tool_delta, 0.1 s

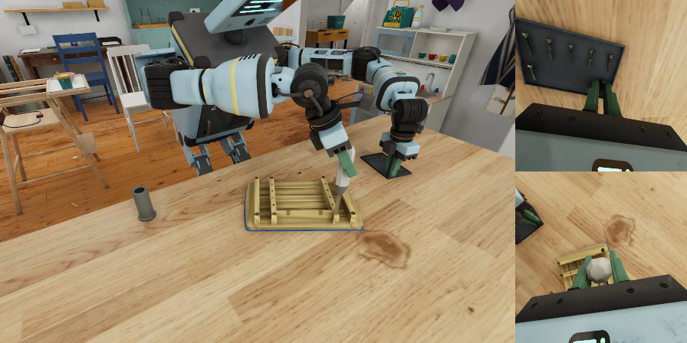R 202 325 514, 50 86 -5, -9 0 -100, 30. L 432 491 743, 0 100 0, 31 0 -95, 10. Base. Camera 506, -1 55 84, 100 1 0

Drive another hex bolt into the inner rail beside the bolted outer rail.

R497500504500500500470 L500500500500500500501
